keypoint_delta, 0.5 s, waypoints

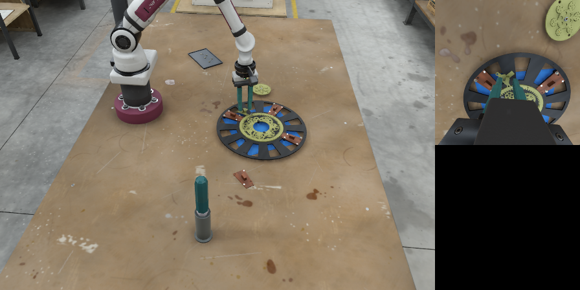R 100 768 1004, 5 100 -4, 98 -4 17, 23. Camera 1563, 0 69 72, 100 0 0

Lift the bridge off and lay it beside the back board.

R499506500510501502494501499
